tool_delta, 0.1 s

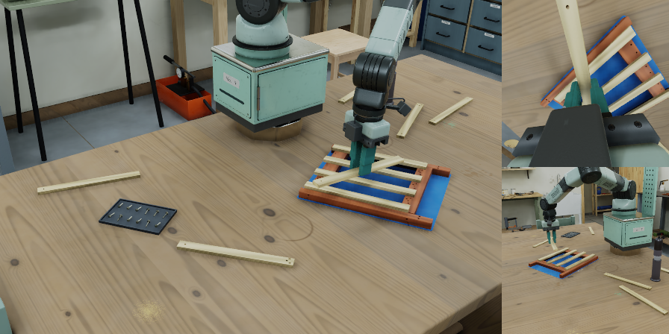R 246 669 1158, -3 100 0, -51 -1 86, 20. Camera 778, 0 50 87, 100 0 0

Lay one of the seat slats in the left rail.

R494506508500500520480
